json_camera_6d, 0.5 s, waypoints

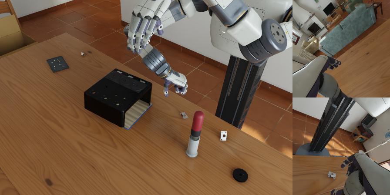R 129 -19 1109, 0 75 66, 98 -12 13, 43, tips 15 7 124, 15 86 125, 6 44 74, -10 40 66, -21 39 60. L 1 -162 684, 0 75 66, 68 -49 55, 96, tips 15 12 123, 21 -106 124, 4 -106 125, -13 -107 122, -28 -104 102. Base. Camera 1611, 0 -75 -66
{"right": {"position": [0.129, -0.019, 1.109], "rotation": [-0.174, -0.647, 0.743, 0.985, -0.115, 0.130], "gripper": 0.043, "thumb": [0.015, 0.007, 0.124], "index": [0.015, 0.086, 0.125], "middle": [0.006, 0.044, 0.074], "ring": [-0.010, 0.040, 0.066], "little": [-0.021, 0.039, 0.060]}, "left": {"position": [0.001, -0.162, 0.684], "rotation": [-0.736, -0.447, 0.507, 0.676, -0.489, 0.551], "gripper": 0.096, "thumb": [0.015, 0.012, 0.123], "index": [0.021, -0.106, 0.124], "middle": [0.004, -0.106, 0.125], "ring": [-0.013, -0.107, 0.122], "little": [-0.028, -0.104, 0.102]}, "base": [0.000, 0.000, 0.000]}

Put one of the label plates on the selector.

{"right": {"position": [0.156, 0.028, 1.138], "rotation": [-0.428, -0.599, 0.677, 0.904, -0.287, 0.318], "gripper": 0.043, "thumb": [0.015, 0.008, 0.124], "index": [0.015, 0.086, 0.125], "middle": [0.006, 0.044, 0.074], "ring": [-0.010, 0.040, 0.066], "little": [-0.021, 0.039, 0.060]}, "left": {"position": [0.001, -0.161, 0.684], "rotation": [-0.736, -0.448, 0.507, 0.677, -0.489, 0.551], "gripper": 0.096, "thumb": [0.015, 0.012, 0.123], "index": [0.021, -0.106, 0.124], "middle": [0.004, -0.106, 0.125], "ring": [-0.013, -0.107, 0.122], "little": [-0.028, -0.104, 0.102]}, "base": [0.000, 0.000, 0.000]}
